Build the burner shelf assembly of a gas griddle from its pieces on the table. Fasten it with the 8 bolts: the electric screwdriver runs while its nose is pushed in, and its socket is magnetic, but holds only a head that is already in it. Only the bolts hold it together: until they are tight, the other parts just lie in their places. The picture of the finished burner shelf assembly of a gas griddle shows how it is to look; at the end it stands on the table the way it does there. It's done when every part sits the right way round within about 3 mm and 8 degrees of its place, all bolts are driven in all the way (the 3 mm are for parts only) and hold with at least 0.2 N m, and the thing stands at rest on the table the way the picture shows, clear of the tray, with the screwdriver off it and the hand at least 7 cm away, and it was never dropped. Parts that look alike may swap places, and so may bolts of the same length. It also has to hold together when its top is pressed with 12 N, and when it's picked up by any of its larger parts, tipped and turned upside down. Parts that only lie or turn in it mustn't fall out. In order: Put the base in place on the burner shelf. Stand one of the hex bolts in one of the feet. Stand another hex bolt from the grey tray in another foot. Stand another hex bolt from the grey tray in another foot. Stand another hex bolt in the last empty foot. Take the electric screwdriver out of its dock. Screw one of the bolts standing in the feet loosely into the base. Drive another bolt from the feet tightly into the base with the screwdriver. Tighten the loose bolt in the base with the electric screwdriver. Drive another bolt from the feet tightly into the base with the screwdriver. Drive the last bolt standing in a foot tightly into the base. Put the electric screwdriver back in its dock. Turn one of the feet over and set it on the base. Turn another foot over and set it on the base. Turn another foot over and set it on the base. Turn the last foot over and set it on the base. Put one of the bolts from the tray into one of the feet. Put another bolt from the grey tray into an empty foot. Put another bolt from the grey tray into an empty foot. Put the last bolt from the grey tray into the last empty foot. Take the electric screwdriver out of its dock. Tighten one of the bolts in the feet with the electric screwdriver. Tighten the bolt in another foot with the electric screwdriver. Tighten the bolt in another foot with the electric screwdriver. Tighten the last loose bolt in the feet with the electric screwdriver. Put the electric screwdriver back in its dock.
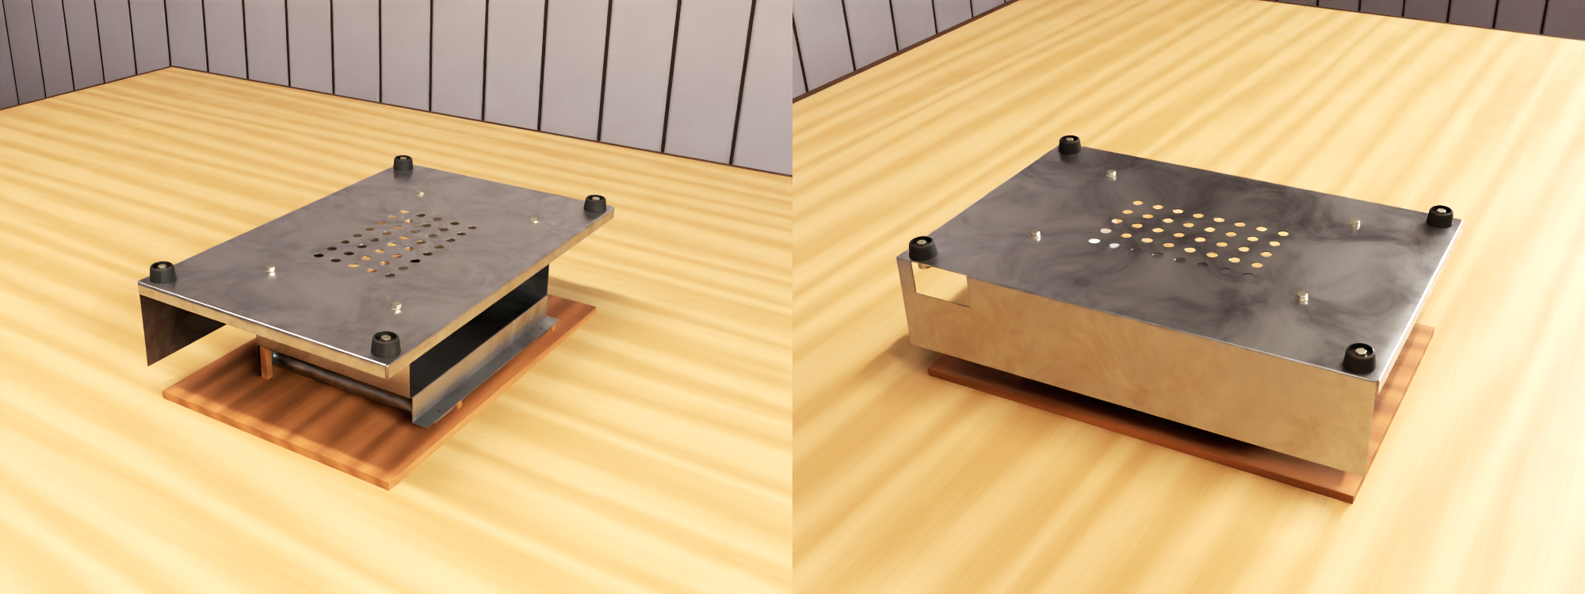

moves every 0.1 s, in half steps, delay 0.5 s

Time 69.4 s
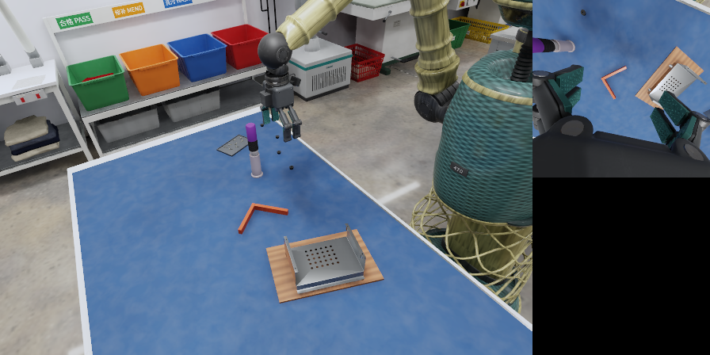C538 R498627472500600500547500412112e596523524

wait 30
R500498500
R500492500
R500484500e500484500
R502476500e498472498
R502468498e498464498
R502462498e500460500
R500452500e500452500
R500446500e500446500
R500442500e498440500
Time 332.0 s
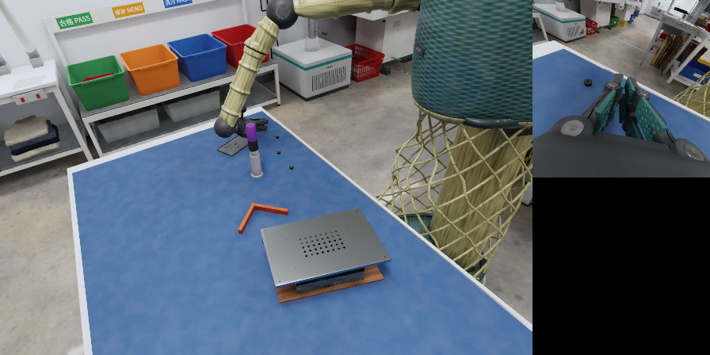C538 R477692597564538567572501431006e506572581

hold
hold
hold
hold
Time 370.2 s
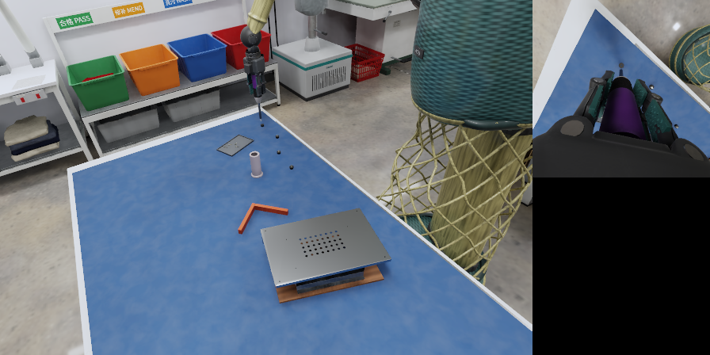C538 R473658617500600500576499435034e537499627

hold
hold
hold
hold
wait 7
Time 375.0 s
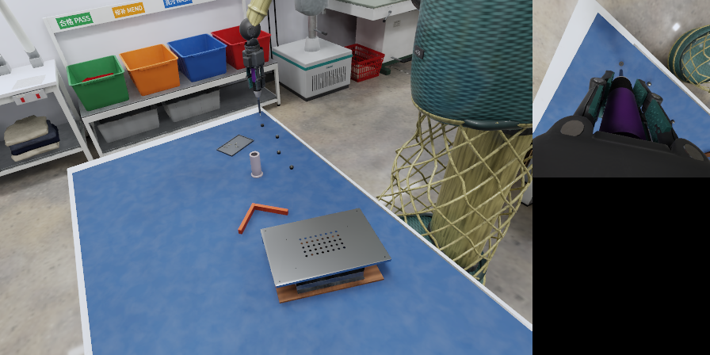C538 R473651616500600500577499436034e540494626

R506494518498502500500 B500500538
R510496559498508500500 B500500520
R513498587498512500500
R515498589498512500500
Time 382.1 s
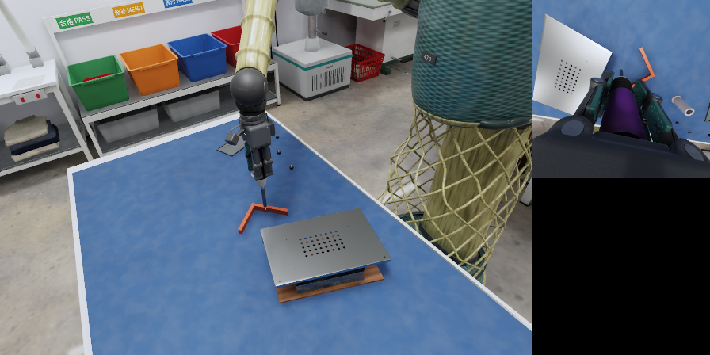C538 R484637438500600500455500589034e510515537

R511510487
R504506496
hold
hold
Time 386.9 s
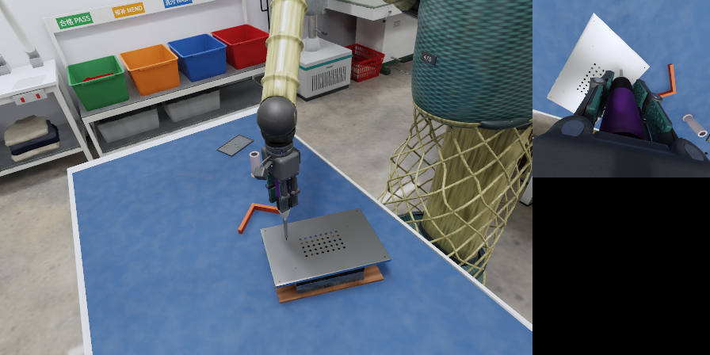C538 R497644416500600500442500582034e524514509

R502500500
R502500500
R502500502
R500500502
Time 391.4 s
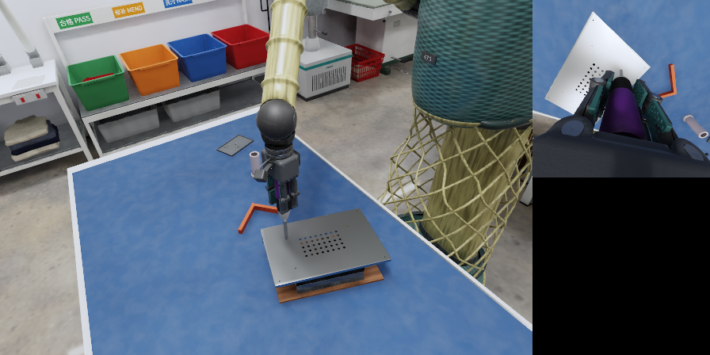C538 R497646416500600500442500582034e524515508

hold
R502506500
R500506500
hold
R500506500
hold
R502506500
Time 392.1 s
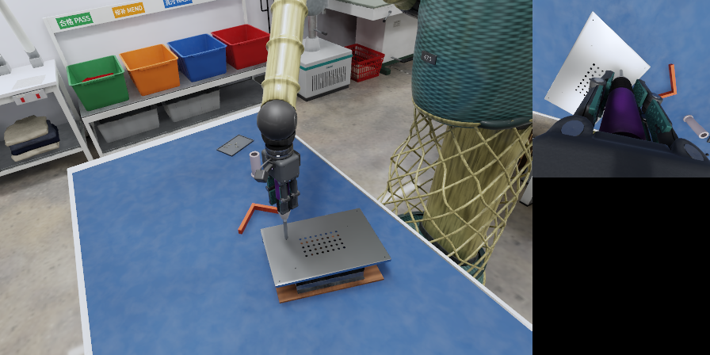C538 R497646416500600500442500582034e524515508

R502508500
hold
hold
R500506500
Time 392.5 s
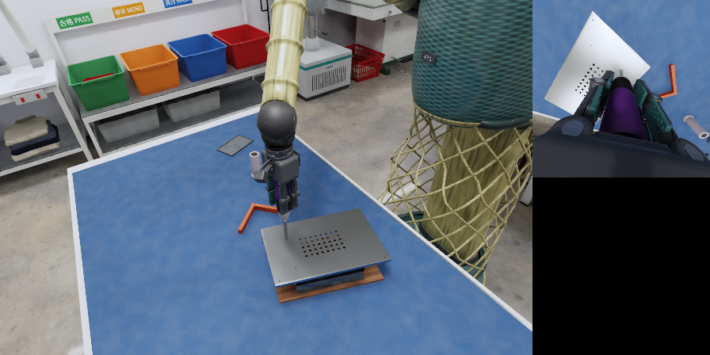C538 R497647416500600500442500582034e524515508

R500508500
hold
hold
hold
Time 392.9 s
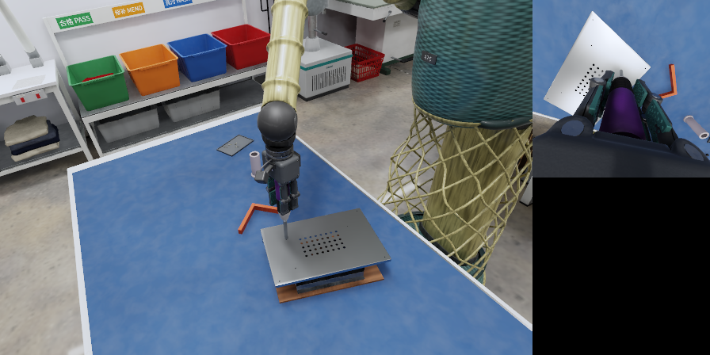C538 R497647416499600500442500582034e524516507

R502508500
hold
hold
hold
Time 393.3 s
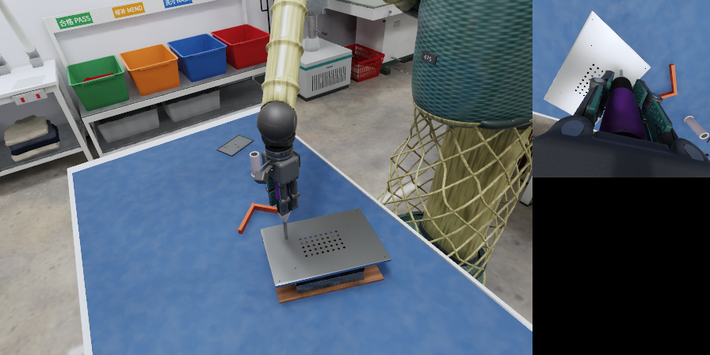C538 R497647416500600500442500582034e524516507

hold
hold
hold
hold
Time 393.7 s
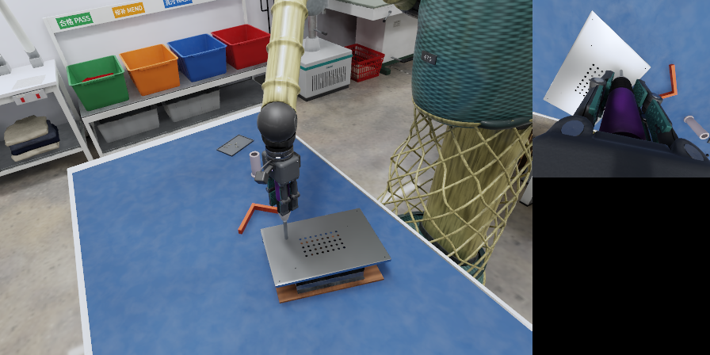C538 R497647416499600500442500582034e524516507

R500504500
R500496500
R502492500
R502494500
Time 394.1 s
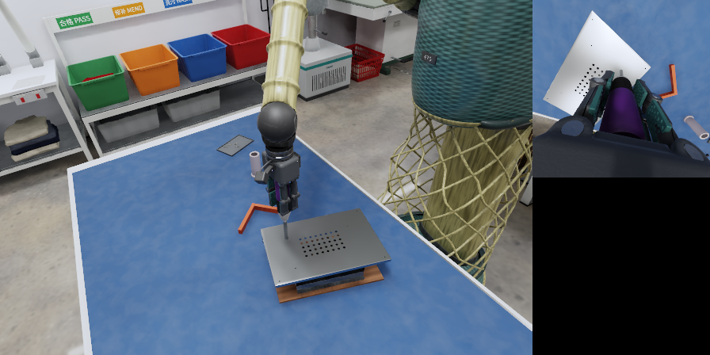C538 R497647416500600500442500582034e524516507

hold
hold
hold
hold
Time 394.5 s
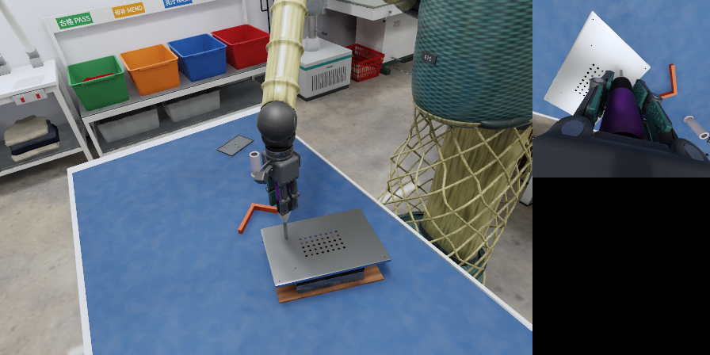C538 R497647416500600500442500582034e524516507

hold
hold
hold
hold
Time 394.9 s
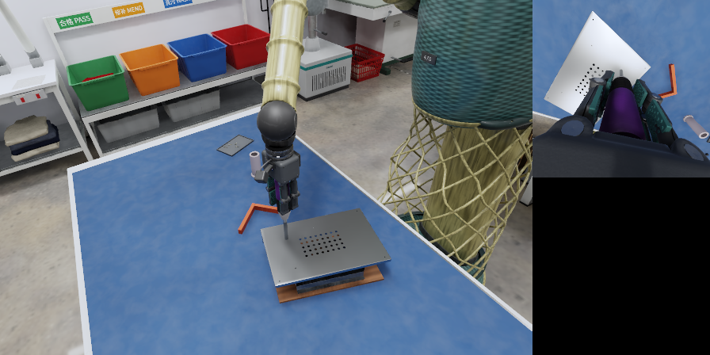C538 R497647416500600500442499582034e524515507

hold
hold
hold
hold
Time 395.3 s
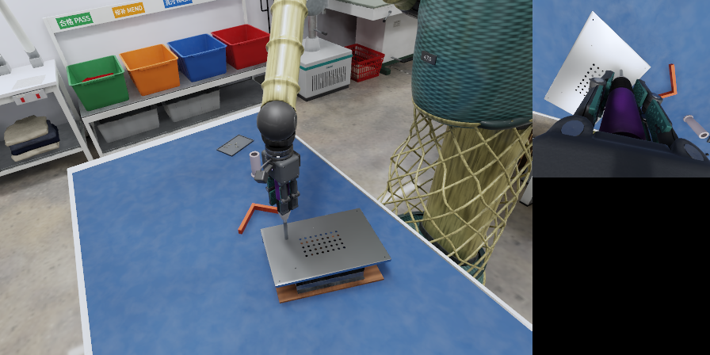C538 R497647416500600500442500582034e524515507

hold
hold
hold
hold
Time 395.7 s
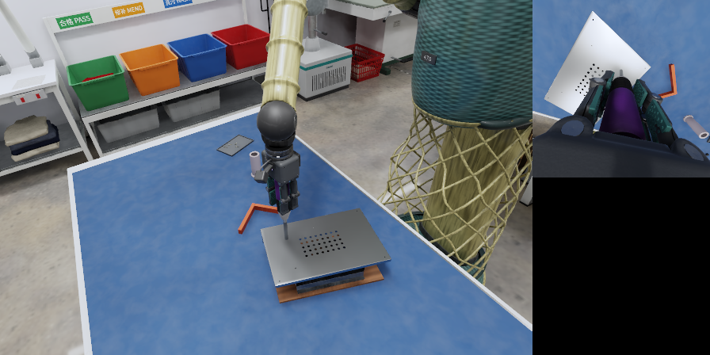C538 R497647416500600500442500582034e524515507

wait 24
R500492500
R500490500
R502488500
R502492502
R500494502
R500494500
R502494500
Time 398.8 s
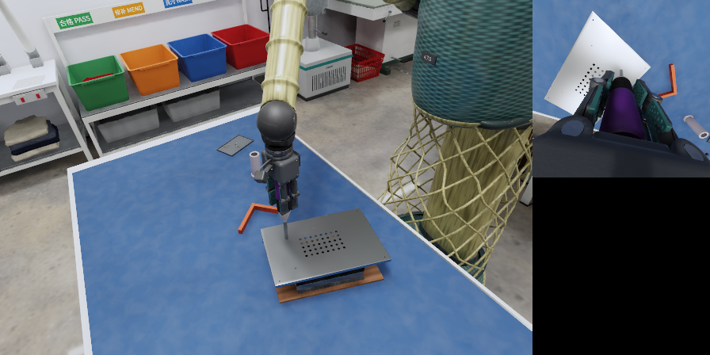C538 R497646416500600500442500582034e524515508

R502494500
R502492500
R500490500
R500486502
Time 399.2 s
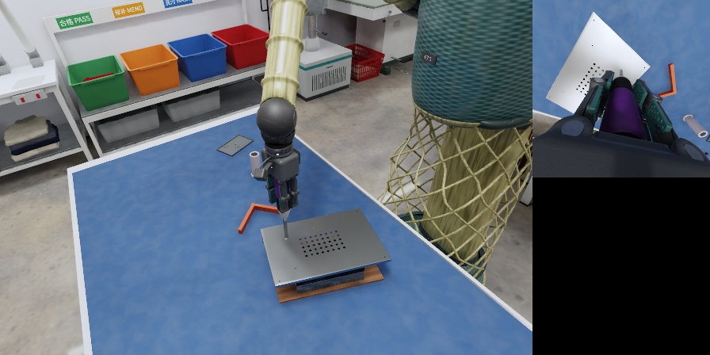C538 R497645416500600500442500582034e524515508

R500484502
R501478514
R501476530
R500484558
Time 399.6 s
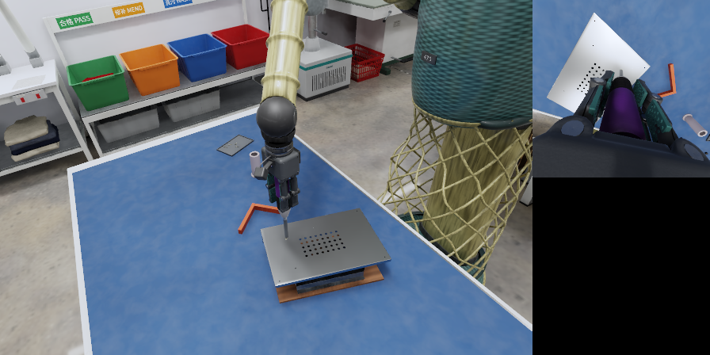C538 R497644416500600500442500582034e524514508

R498496587500502500500
R498504601500506500500
R498506603500508498500e494460557
R500508606502508498500
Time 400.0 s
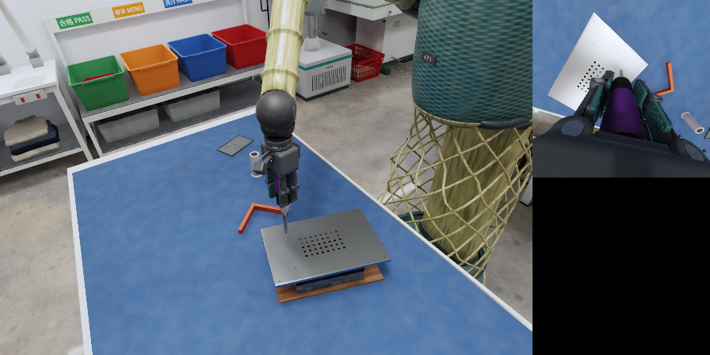C538 R497641418500600500442500582034e525512510

R500508606502510500500
R500508606502510500500
R498506607500512500500
R496508607500512500500
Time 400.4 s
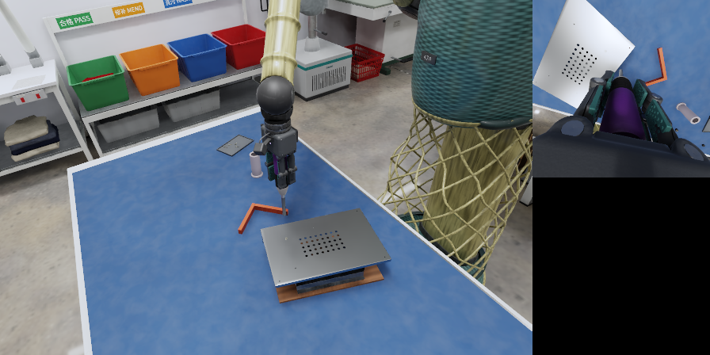C538 R497641437500600500445500583034e523503521

R498508607502512500500
R498508605502512500500
R498508605502512498500
R498508605502510498500
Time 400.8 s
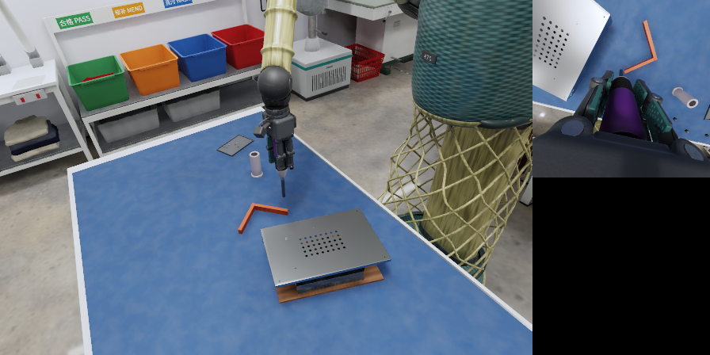C538 R497643460500600500451500587034e523495533

R498508607500510500500
R500508606500512500500
R500506604502512500500
R498508605502512500500
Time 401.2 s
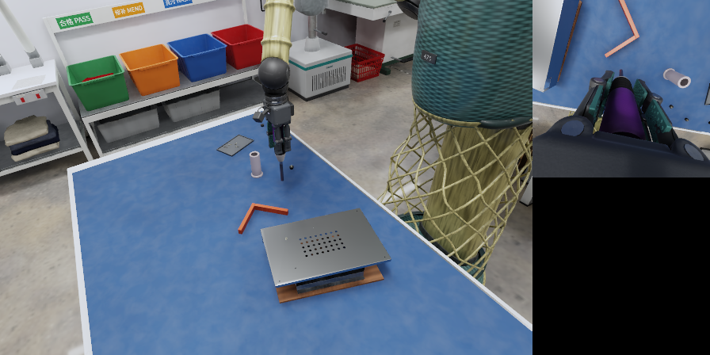C538 R496646484500600500459500591034e523490546

R498510605502512500500
R498510607502512500500
R498510607500512500500
R498508607500512500500e507494552
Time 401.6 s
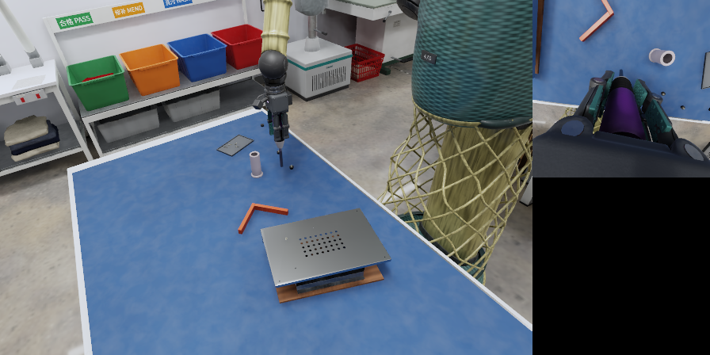C538 R496648510500600499468501595034e523486563

R500508604502512500500
R500506602502510500500
R500506602502510500500
R500506606502510500500
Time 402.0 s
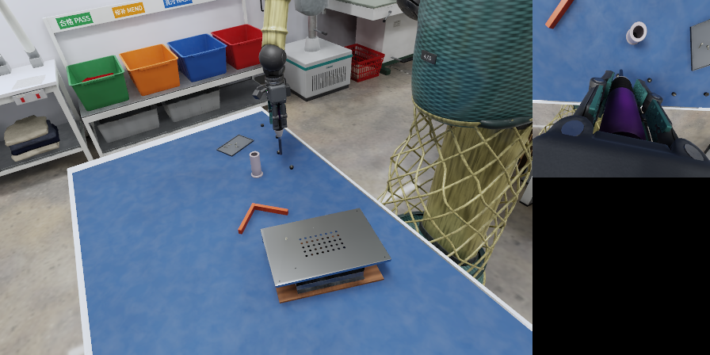C538 R496651531501600499476501597034e523485572

R498508607502508500500
R498508603502506500500
R497506597502504502500
R498504587
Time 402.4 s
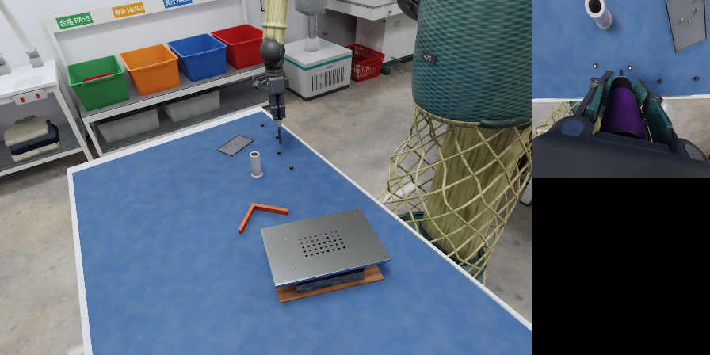C538 R495653554501600499484501599034e525484586

R499504570
R500510544
R500516522500500500500
R499510506
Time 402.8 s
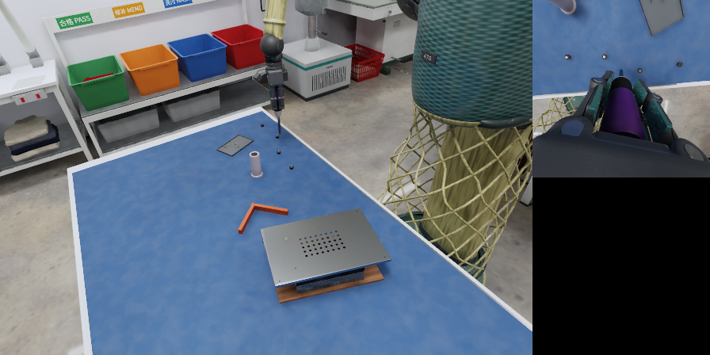C538 R495655577501600499490501600034e527485603

hold
R502496498
hold
hold
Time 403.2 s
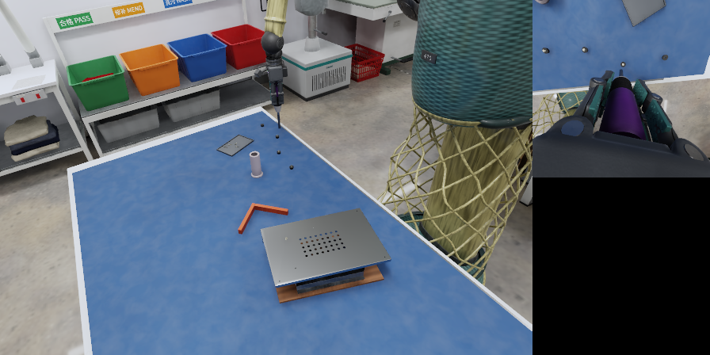C538 R495658590500600500491500600034e530487615

hold
hold
hold
hold
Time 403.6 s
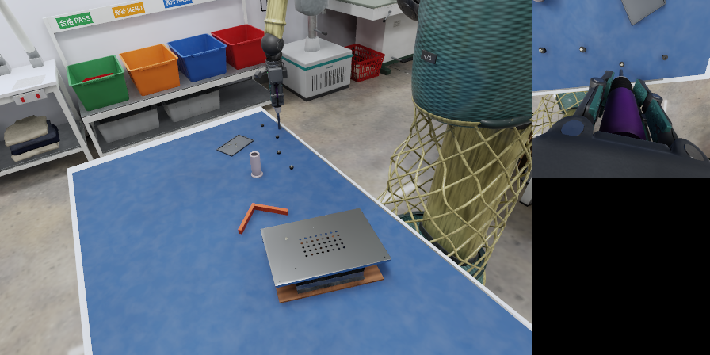C538 R495659591500600500491501600034e529489615

hold
hold
hold
hold
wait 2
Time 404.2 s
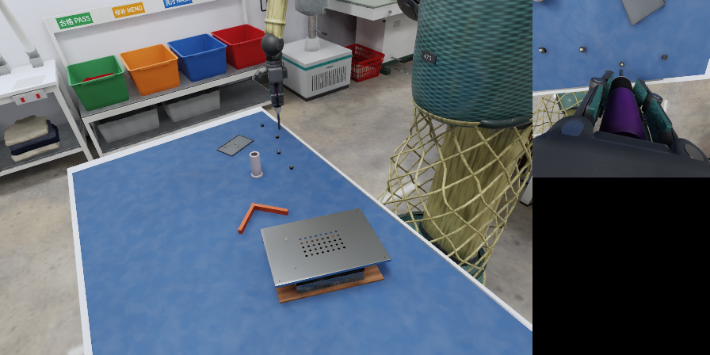C538 R495659591500600500491501600034e529489615

hold
R496506496
R489518495
R487524495502500500500
R487524495
R494514497500500502500
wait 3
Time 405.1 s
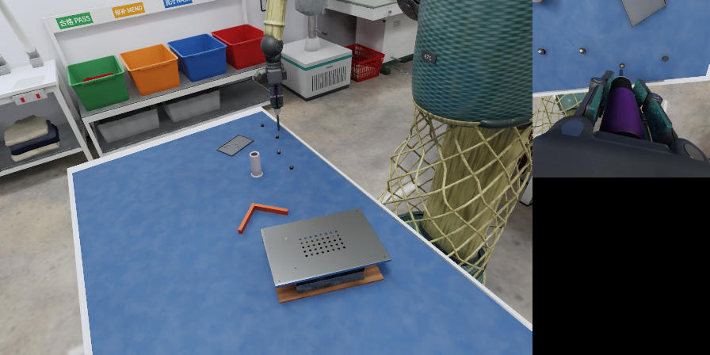C538 R494661590500600500491500600034e527491614

R500498498
hold
hold
R502498500
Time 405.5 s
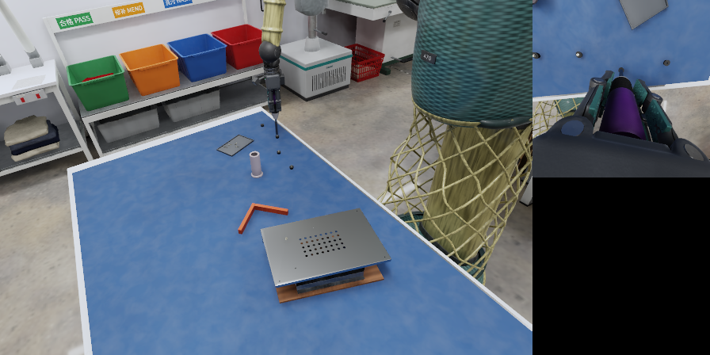C538 R492665590500600500491500600034e524493611

R502500500
R500502500
R500504500
hold
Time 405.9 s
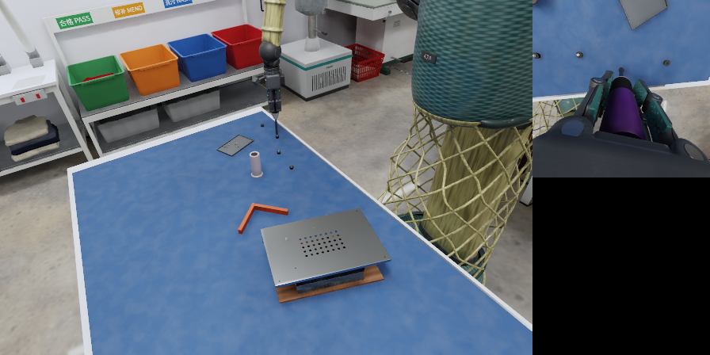C538 R492665590500600500491500600034e524493611

R502502498
R502500498
R500498498500504500500
R502500498500516500500
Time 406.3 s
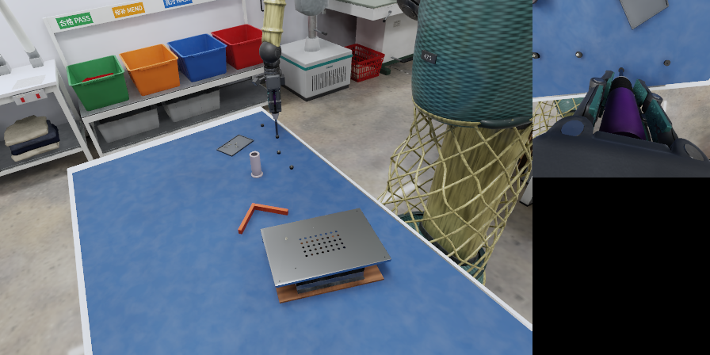C538 R492666590500600500491500600034e523494611

R502500500500530500500
R502498500500536500500
R500498500500538500500
R500500500500538500500
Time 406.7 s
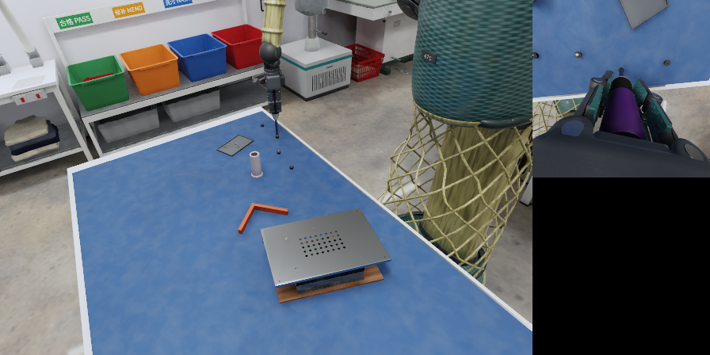C538 R492666590500600500491500600034e523494610

R498498500500536500500
R498498500500536500500
R498498498500538500500
R502498498500538500500
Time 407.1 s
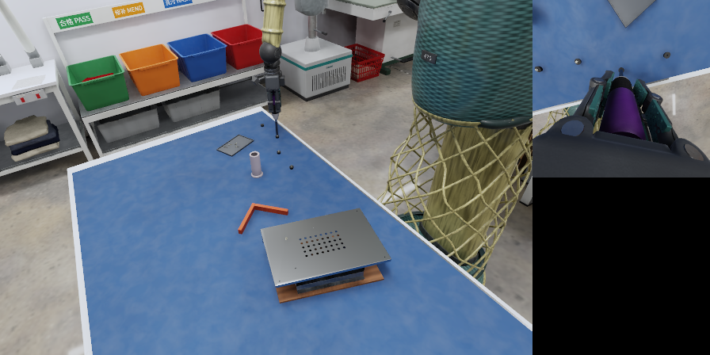C538 R492666590500600501510499600034e522493606

R502498498500536500500
R504500498500536500500
R504500500500538500500
R502498500498538500500
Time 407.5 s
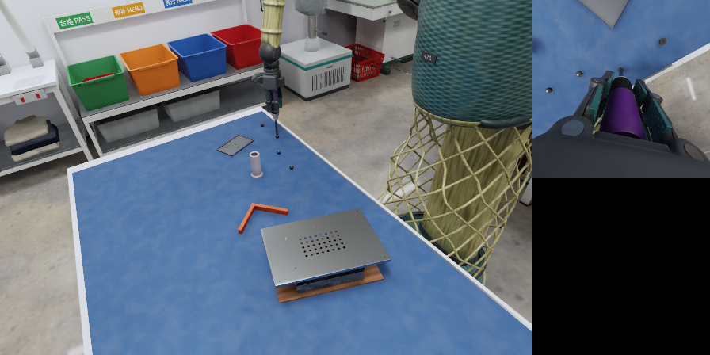C538 R492666590500600501537499593034e521493603

R500498500500538500500
R500500502500536500500
R500498500500536500500
R500498498500536500500
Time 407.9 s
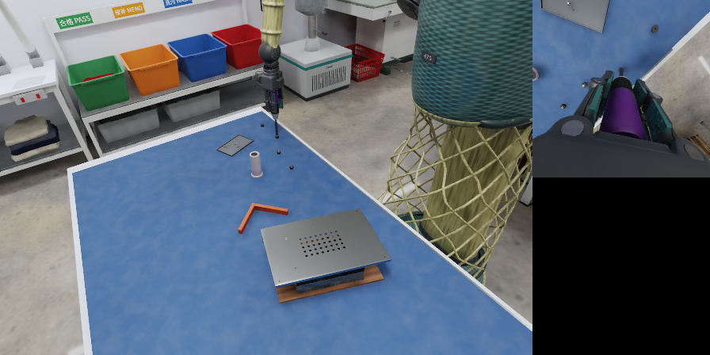C538 R492666590500600501562499578034e521492598

R500498498500536500500
R500498500500538500500
R502498500500534500500
R502498500500522500500
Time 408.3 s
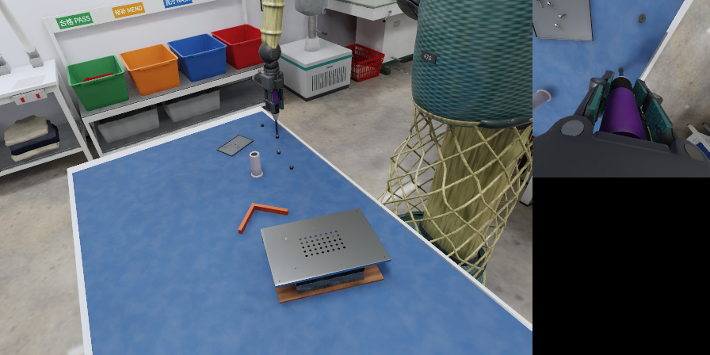C538 R492666590501600500582499557034e520492596

hold
hold
hold
Re504502516
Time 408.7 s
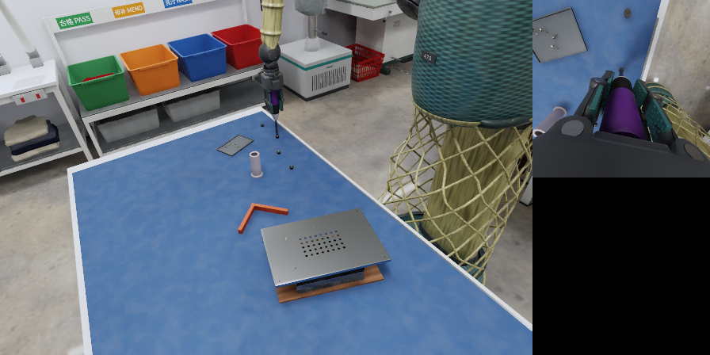C538 R492667590501600500595499532034e520492594

Re504502516
hold
R502496498
R502492498
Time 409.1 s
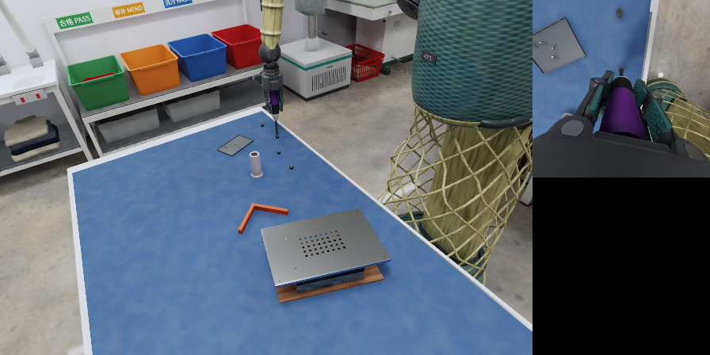C538 R492667590501600500597499523034e520492593

R500490498e506494501
R500488500
R502490500
R502490500
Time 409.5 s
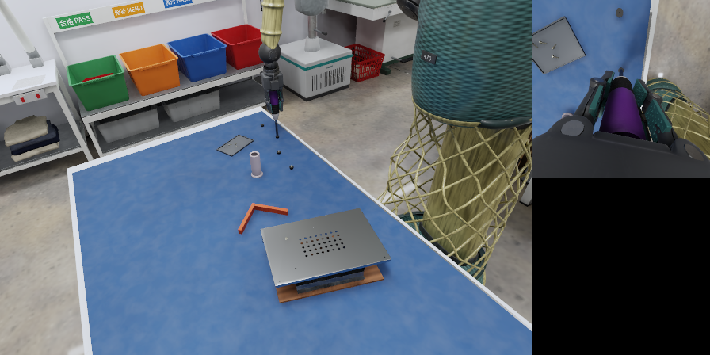C538 R492667590501600500597499523034e520492596

R500490498
R500488498
R504482496
R505474491502500502500
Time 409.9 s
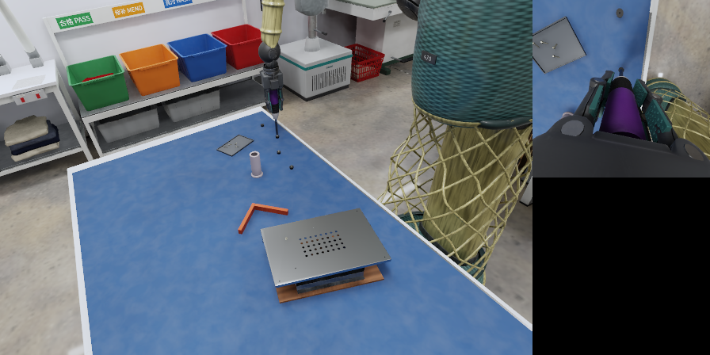C538 R492665590501600500597499523034e521491596

R505472489
R507474487
R505482491
hold
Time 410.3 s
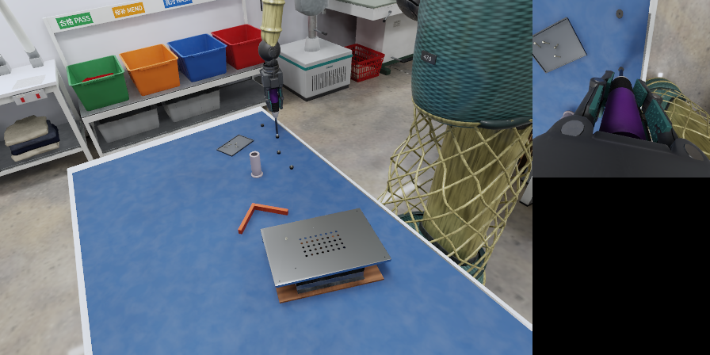C538 R492664590501600500597499523034e522490596

hold
hold
hold
hold
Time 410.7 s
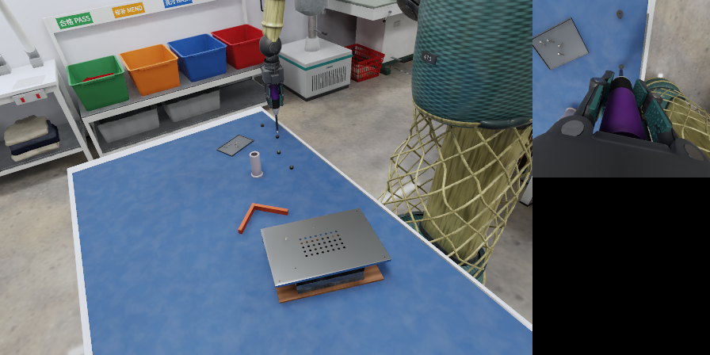C538 R493659588500600501597500523034e525485593

hold
R500496500
hold
hold
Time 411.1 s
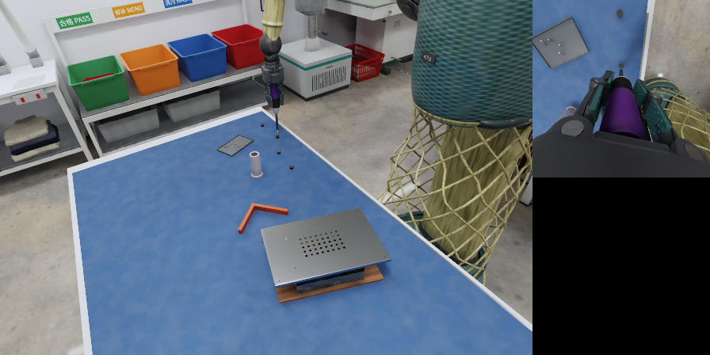C538 R493658588500600501597499523034e525485593

hold
hold
hold
hold
